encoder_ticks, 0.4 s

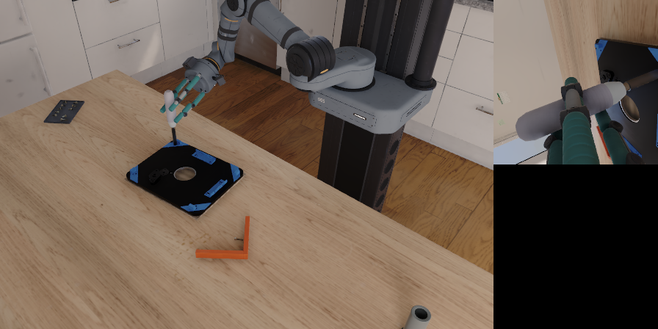R joints 16 81 65 95 40 96 -129, 445 -375 915, 94 17 -29, -16 -53 -83, 45. Torso joints 738. Base. Camera 1122 573 1651, -56 -52 -64, -68 73 0
2226,2970,2787,3131,2502,3138,576,45,738,0,0,2048

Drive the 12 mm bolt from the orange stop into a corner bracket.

2225,2969,2793,3128,2505,3128,576,30,738,0,0,2048
